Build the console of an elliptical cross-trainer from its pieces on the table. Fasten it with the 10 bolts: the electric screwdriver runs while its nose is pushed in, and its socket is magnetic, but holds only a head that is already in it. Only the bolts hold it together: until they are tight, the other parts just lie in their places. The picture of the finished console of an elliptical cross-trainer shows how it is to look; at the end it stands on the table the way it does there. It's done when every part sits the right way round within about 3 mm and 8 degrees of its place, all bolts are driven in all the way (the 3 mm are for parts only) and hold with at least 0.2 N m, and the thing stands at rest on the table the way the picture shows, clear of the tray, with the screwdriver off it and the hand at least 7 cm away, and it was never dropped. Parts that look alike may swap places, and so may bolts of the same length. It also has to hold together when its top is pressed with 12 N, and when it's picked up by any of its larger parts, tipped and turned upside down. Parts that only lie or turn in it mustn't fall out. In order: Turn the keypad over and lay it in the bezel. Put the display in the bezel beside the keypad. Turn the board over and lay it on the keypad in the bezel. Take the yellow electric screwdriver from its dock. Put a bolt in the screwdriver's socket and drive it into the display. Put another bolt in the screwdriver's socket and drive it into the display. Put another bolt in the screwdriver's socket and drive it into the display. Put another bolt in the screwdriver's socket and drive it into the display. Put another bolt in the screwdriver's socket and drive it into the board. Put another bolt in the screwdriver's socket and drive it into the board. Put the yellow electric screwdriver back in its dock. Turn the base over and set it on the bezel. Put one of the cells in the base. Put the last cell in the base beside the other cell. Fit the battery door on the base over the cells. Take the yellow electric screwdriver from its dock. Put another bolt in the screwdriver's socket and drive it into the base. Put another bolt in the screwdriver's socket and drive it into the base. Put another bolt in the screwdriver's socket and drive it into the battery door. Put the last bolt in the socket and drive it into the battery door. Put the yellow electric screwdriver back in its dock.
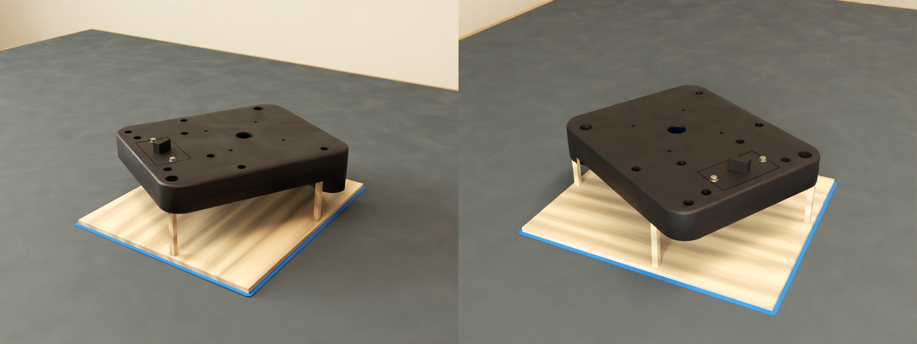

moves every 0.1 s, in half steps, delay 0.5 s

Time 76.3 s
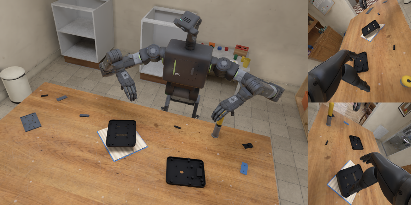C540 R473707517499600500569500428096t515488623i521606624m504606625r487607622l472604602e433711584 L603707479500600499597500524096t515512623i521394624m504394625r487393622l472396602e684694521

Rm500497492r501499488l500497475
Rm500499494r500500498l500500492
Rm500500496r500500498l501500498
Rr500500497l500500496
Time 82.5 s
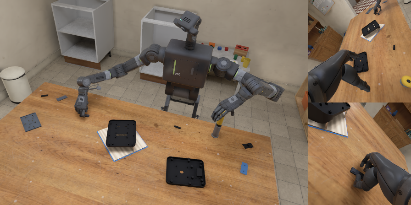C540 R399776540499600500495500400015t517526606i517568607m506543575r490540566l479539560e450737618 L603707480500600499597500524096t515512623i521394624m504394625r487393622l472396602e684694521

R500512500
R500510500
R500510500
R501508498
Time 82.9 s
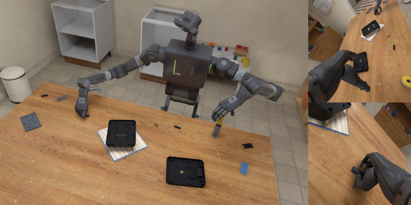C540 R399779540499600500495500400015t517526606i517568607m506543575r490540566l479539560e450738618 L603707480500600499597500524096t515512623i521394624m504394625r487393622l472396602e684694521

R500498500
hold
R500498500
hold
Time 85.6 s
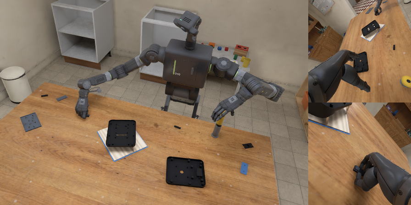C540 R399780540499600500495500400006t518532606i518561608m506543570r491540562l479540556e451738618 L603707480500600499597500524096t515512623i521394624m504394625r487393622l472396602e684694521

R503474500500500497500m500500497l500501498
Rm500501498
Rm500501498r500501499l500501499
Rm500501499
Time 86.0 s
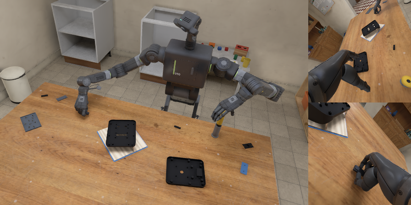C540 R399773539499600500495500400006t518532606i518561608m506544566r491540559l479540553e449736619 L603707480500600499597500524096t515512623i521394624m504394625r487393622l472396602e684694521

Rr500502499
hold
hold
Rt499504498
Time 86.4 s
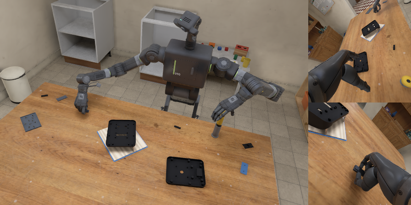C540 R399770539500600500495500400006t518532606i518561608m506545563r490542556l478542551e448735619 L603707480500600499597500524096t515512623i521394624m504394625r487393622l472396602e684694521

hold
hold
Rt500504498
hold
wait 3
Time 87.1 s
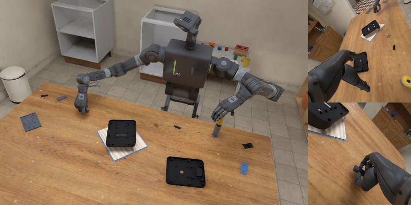C540 R399770539500600500495500400006t518532606i518561608m506545563r490543556l478542551e448735619 L603707480500600499597500524096t515512623i521394624m504394625r487393622l472396602e684694521

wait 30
Ri501493497
hold
hold
hold
hold
B501498500
B503490500
R498500499 B506477500
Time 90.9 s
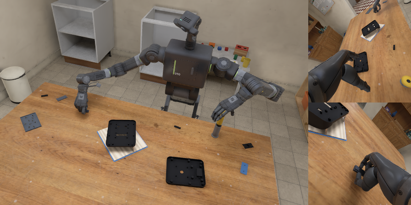C540 R400770539500600500495500400006t518532606i518561608m506545563r490543556l478542551e448735619 L603707480500600499597500524096t515512623i521394624m504394625r487393622l472396602e684694521

R493504499500500500500 B509464500
B512453500
B514445500
B515441500
B515441500
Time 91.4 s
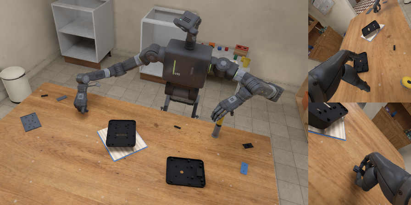C540 R397769539500600500495500400006t518532606i518561608m506545563r490543556l478542551e444735619 L601707479499600499597501524096t515512623i521394624m504394625r487393622l472396602e680694521

B514444500
B512452499
B510462499
B507474500
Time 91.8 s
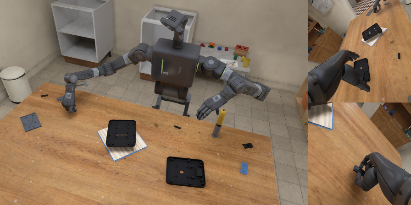C540 R372770540500600500495500400006t518532606i518561608m506545563r490543556l478542551e422735620 L576707480500600499597500524096t515512623i521394624m504394625r487393622l472396602e657694521

R508492499 B503487501
hold
hold
hold
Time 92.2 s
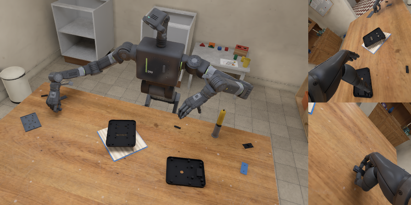C540 R351771541501600500495500400006t518532606i518561608m506545563r490543556l478542551e401735621 L554707481500600499597500524096t515512623i521394624m504394625r487393622l472396602e636694522

hold
hold
hold
hold
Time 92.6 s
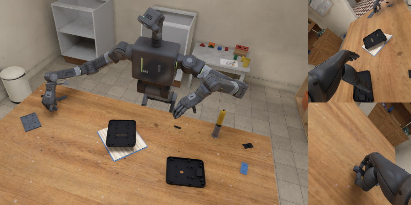C540 R349769541500600500495500400006t518532606i518561608m506545563r490543556l478542551e397735621 L553707481500600499597500524096t515512623i521394624m504394625r487393622l472396602e633694523

hold
hold
hold
hold
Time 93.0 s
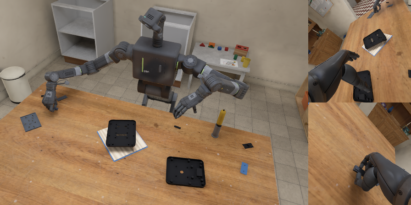C540 R348770541500600500495500400006t518532606i518561608m506545563r490543556l478542551e397735621 L552707481500600499597500524096t515512623i521394624m504394625r487393622l472396602e633694522

hold
hold
Ri501493496
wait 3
Li499500500m500513500r500505501
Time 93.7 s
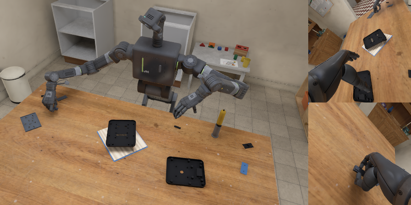C540 R348770541500600500495500400006t518532606i518561608m506545563r490543556l478542551e397735621 L552707481500600499597500524096t515512623i521394624m504394625r487393622l472396602e633694522

Li496500500m500539491r500528499l501515506
Li495500500m501556468r501560478l505546502
Li496500500m502545454r502557452l507562477
Lm502521461r505532448l506545453
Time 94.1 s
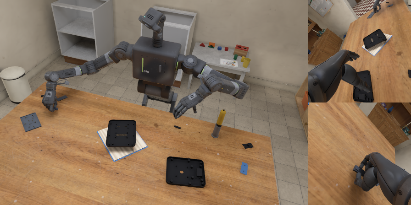C540 R348770541500600500495500400006t518532606i518561608m506545563r490543556l478542551e397735621 L552707481500600499597500524096t515512623i521394624m504394625r487393622l472396602e633694523

Rt500503498 Ll503516461
Lr500500489l500500480
Ll500499495
Ll501500497
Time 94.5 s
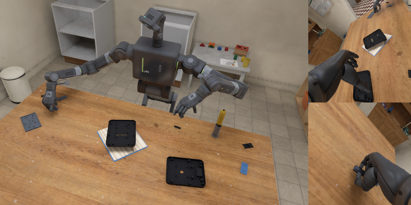C540 R348770541500600500495500400006t518532606i518561608m506545563r490543556l478542551e397735621 L552707481500600499597500524074t515512623i516395624m505452594r489453598l475445602e633694523

hold
hold
hold
hold
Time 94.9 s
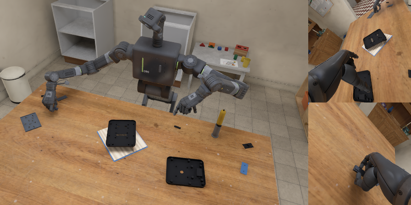C540 R348770541500600500495500400006t518532606i518561608m506545563r490543556l478542551e397735621 L552707481500600499597500524072t515512623i516395624m506457575r490460566l478461561e633694523

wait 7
R503498500 L500498500t500498501i499507502
R515492497496500495500 L496492502499504502500t500493501i499512501
R533484493491500488500 L489484504499510502500t500488501i500515498
R555474487485498481500 L479474507498518503500t500486501i500511495
R572466482481498473500 L471466511496524505500i500511487
R583464481480498467500 L465460513495530506500i501512485
R587466479480498464500 L461458515495532506500t500499497i501510489
R589468480481498463500 L458464515495532506500t500495493i501510495
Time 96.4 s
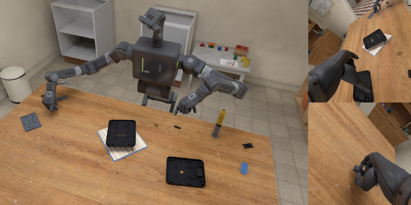C540 R350769541502600498495498400006t518532606i518561608m506545563r490543556l478542551e398736621 L551706482499600499597501522063t515509624i515405626m506457575r490460566l479461560e632694521

R587466479483498459500 L455468519494532508500t500490485i501508499
R580466481486500459500 L457474517494532508500t501490484
R577466479486500459500 L457476517494534511500t500491489
R576470480487498457500 L459482517494532511500t501491495
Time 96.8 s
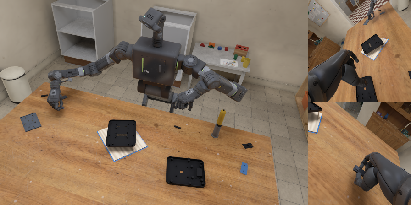C540 R364763537520597486495487401006t518532606i518561608m506545563r490543556l478542551e403741622 L546699484496600496600504506041t515496625i516423610m506457575r490460566l479461560e626696514

R576470478490498457500 L461484518493532512500t501493499
R576472478492498458500 L462486516493530512500t500497499i501505498m500500499r500499499l500500499
R577470479495498458500 L461490518493532512500t500492498i502512495m500500497r500500497l500500497
R575470482495498458500 L461494515493530515500t501484494i503517491m500500497r500500497l501500497
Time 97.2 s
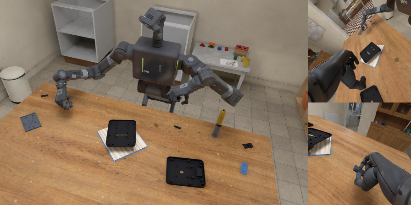C540 R382756533544587476491478403006t518532606i518561608m506545563r490543556l478542551e409746622 L537693487490599494598509484026t516484609i517431608m506457575r490460566l479461560e618697506

R573470483496498456500 L459496517493530515500t500501500i499495502m500500501r500500501l500500501
R570472481499498456500 L458498515493530515500t500505502l500500502
R569474480500498457500 L459500517492530517500t500507503
R569476480502498458500 L459504517492530517500
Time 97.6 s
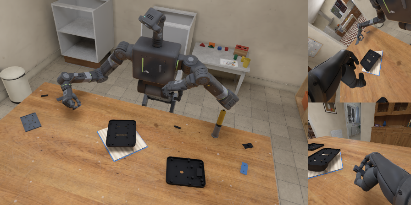C540 R397750529566569472485475404006t518532606i518561608m506545563r490543556l478542551e415751619 L529691490481598493592515463016t516477606i518435607m506457574r490460566l479461560e611699501

R567476481503498457500 L461506518491528518500
R567476481505496458500 L461510518493528519500
R567478481505496458500 L462514516493528519500e471526495
R567476481505496458500 L461518515493528519500
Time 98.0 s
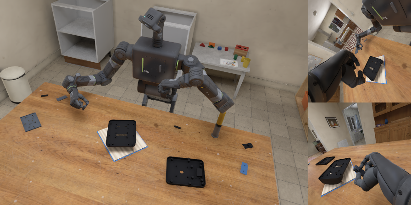C540 R412744525583547472480479404006t518532606i518561608m506545563r490543556l478542551e422756617 L520690494470595493580521444013t517474606i517434607m506457574r490460566l479461559e603702497

R567478481507496458500 L461520515493526519500
R567476481509496459500 L461522515494526521500
R569478483509496459500 L459524517493526522500
R568478484511494460500 L459526517493524522500
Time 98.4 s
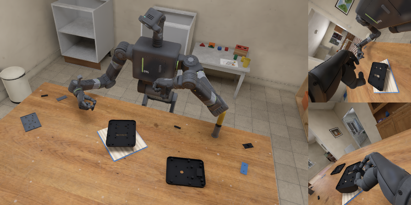C540 R425739522594523474477487404006t518532606i518560608m506545563r490543556l478542551e429760615 L512692497457590495565527429015t517474606i517432608m506457574r490460566l479461560e597708496

R566478483511494460500e529506508 L459530517493524522500
R566476483513494460500e517502513 L458534515492524524500
R566478483513494460500e507498521 L458540515492524524500
R565480485512494461500t499503498 L459546517493522525500
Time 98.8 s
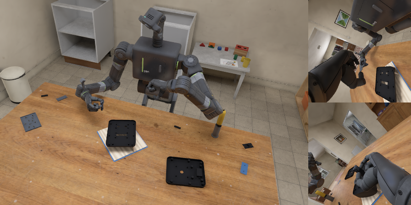C540 R438734518597497477477499403006t518532606i518560608m506545563r490543556l478542551e438763614 L504696500445584500547530417015t517474606i517432608m506457574r490460566l479461560e590714496

R559482485513494464500e510500510 L459550517493522525500
R553484488512494469500e501498508 L459556517493522525500
R543486490511494476500 L458560515493520525500
R531490493507496481500 L457558517496516522500
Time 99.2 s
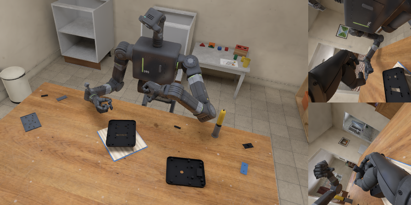C540 R451728515594472480482512402006t518532606i518560608m506545563r490543556l478542551e443763616 L495702503433574505528532409015t517474606i517432608m506457574r490460566l479461560e583723497

R522492494505498486500 L455554516497514518500
R514496495503498492500 L456542514497510510500
L459532511498504506500
L468522508
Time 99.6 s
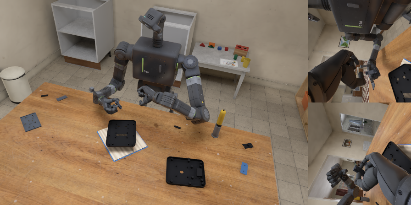C540 R462724512586453481491523403006t518532606i518561608m506545563r490543556l478542551e444763617 L487712506423563513509531405015t517474606i517432608m506457574r490460566l479461560e577733502

L478516506
L489508501500500500500
Rt499503499 L496502502
hold
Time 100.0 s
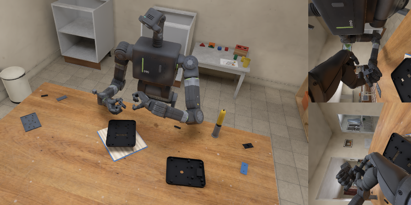C540 R466723511582447481495527404006t518532606i518561608m506545563r490543556l478542551e446764617 L478721509418555518498529404015t517474606i517432608m506457574r490460566l479461560e570738506

hold
hold
hold
hold
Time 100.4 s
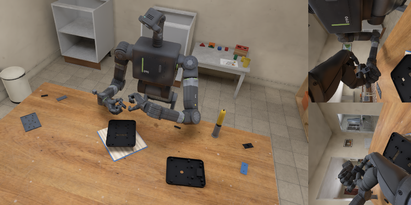C540 R466723511582447481495527404006t518532606i518561608m506545563r490543556l478542551e446764617 L474724510418554518498529404015t517474606i517432608m506457574r490460566l479461560e568739507

hold
hold
Rt500504498
hold
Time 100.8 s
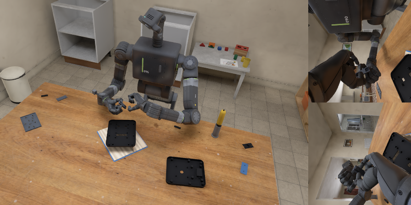C540 R466723511582447481495527404006t517532607i518560608m506545563r490543556l478542551e446764617 L474724510418554518498529404015t517474606i517432608m506457574r490460566l479461560e568739507

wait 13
L497500500499500502500
L486506502495500504500
L474514505492500504500
L467518507492500504500
L467518507
Rt501504498 L472516506
L481512505
L490506503
hold
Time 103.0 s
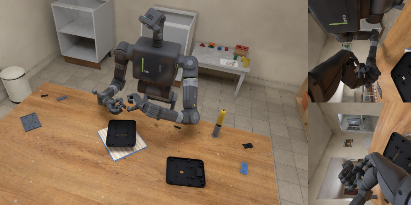C540 R466723511582447481495527404006t517532607i518560608m506545563r490543556l478542551e446764617 L470726511417553516497525403015t517474606i517432608m506457574r490460566l479461560e565740507

hold
hold
hold
Lt500498500i500501500
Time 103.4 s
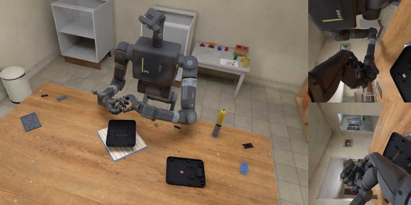C540 R465723511582447481495527404006t518532607i518560608m506545563r490543556l478542551e446764617 L465729512416553516497524403015t517474606i517432608m506457574r490460566l479461560e562741508

Lt500495500i500505500
hold
Li500505500
Lt500498500i500505500
Li500505500
Lt500502500i500501500
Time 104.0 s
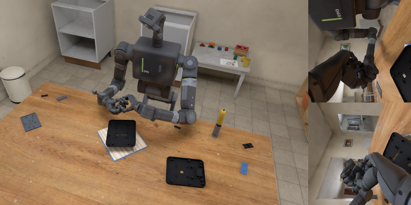C540 R465723511582447481495527404006t518532607i518560608m506545563r490543556l478542551e446764617 L465729512416553516497524403012t517472606i517434608m506457574r490460566l479461560e562741508

Lt501499498i501502498m500500499r500500499l500500499
R502498501 Lt501496498i501504497m500500497r500500497l501500497
hold
Lt500496499i501506498m500500497r500500497l501499497
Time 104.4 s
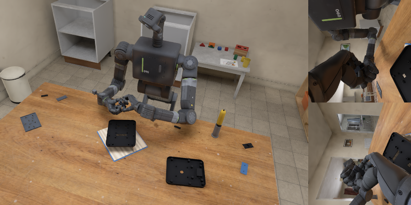C540 R465723511582447481495527404006t518532607i518560608m506545563r490543556l478542551e446764617 L465729512416553516497524403007t517469607i518439608m506457574r490460566l479461560e562741508

Lm500500497r500500497l501500497
Lm500500497r500500497l500500498
Lm500500497r500500497l500500498
Lm500500497r500500497l500500498
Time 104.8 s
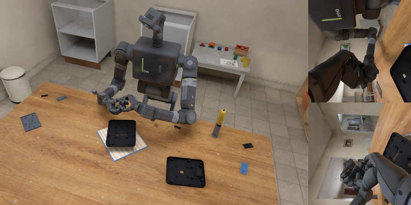C540 R466723511582447481495527404006t518532607i518560608m506545563r490543556l478542551e446764617 L465729512416553516497524403006t518468606i518439607m507457572r490460563l479461557e562741508

Rt500502499i501496498 Lm500500497l500499498
Rt500501500i500499500 Lm500500497r500499498l500499498
Rt500499500i500501500
Rt500498500i500502500 Lm500499498l500499499
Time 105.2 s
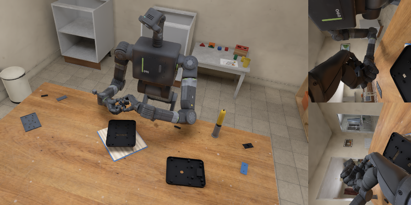C540 R465723511582447481495527404006t518532607i518560608m506545563r490543556l478542551e446764617 L465729512416553516497524403005t518468606i518439608m507456568r490460560l479460554e562741508

Rt500497500 Lr499499499
Rt500497500i500502500 Lm500499499l500499499
Rt500496500i499506500m500499503r500499502l500499502 Lr499499499
Rm500499507r500499504 Lr500498499
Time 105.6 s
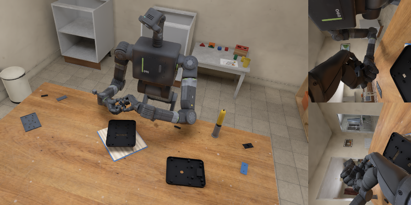C540 R465723511582447481495527404007t518531607i518561608m506545563r490543556l478542551e446764617 L465729512416553516497524403005t518468606i518439608m507456564r491459557l479459552e562741508

Rm500498507r500497505l501498505
Rm500500506r500499506l500499504
Rt499500500m500500505r500500504l500500503
Rr500501503l500500502
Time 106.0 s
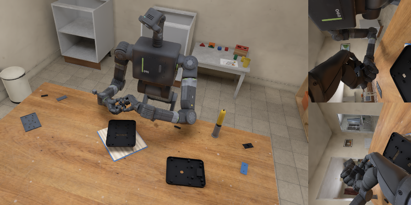C540 R466723511582447481495527404012t518527607i518565608m506544564r490542556l478542551e446764617 L465729512416553516497524403006t518468606i518439608m507455563r490458556l478458551e562741508

Rr500500502
Rl500500501
Rr500499501l500500501
Rr500500501l501499502
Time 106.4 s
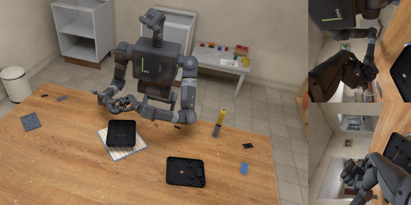C540 R466723511582447481495527404015t517526607i517569608m506543572r490541563l478540556e446764617 L465729512416553516497524403006t518468606i518439608m507455563r490457556l478458551e562741508

Rr500500501
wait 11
R500498500 L502498501
R497500500
R494502501 L504498501
R490506503 L506496499
R486510505 L508494499
R479514507 L511492499
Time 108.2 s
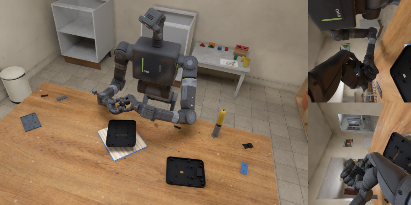C540 R465723511582447481495527404015t517526607i517569608m506543574r490540566l479539560e446764617 L465729512416553516497524403006t518468606i518439608m507455563r490457556l478458551e562741508

R471518508 L514490498
R464522507 L515488497
R460524509 L515490497498500499500e515492494
R455524509496498505500 L510496497498500496500
